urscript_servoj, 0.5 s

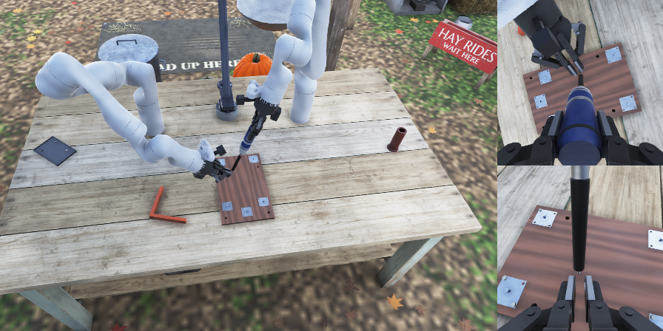R joints -22 56 -48 115 -15 24 108, 396 -50 837, -18 68 -71, 97 26 0, 9. L joints 62 9 35 114 -29 48 -83, 371 48 1012, 9 -35 -93, -95 25 -19, 34. Camera 1171 -114 1844, -61 12 -78, 15 99 3
servoj([-0.3766, 0.9821, -0.8448, 2.0088, -0.2678, 0.4217, 1.8789]) # right
rq_move(227) # right
servoj([1.0736, 0.1572, 0.6142, 1.9844, -0.5082, 0.8348, -1.4460]) # left
rq_move(153) # left

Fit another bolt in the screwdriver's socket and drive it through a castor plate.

servoj([-0.5182, 0.8431, -0.7683, 2.0378, -0.3174, 0.5859, 1.7930]) # right
rq_move(225) # right
servoj([1.0429, 0.1782, 0.6663, 1.8875, -0.4538, 0.9568, -1.4386]) # left
rq_move(254) # left
